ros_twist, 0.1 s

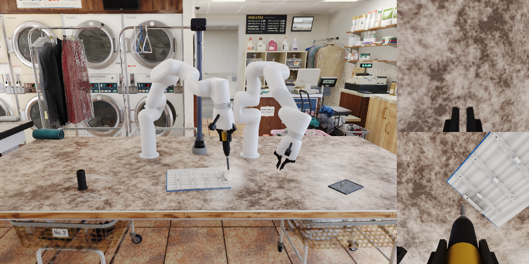R 449 126 247, -6 12 -99, -66 -75 -5, 36. L 451 410 98, 9 -38 -92, -36 -88 33, 8. Camera 1715 -6 627, -96 0 -27, 0 100 0

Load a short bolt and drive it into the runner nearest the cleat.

right_twist: {linear: {x: -0.042, y: 0.033, z: -0.035}, angular: {x: -0.28, y: -0.21, z: 0.28}}
right_gripper: {position: 0.000}
left_twist: {linear: {x: 0.027, y: 0.209, z: -0.017}, angular: {x: 0.16, y: 0.57, z: 0.95}}
left_gripper: {position: 0.009}
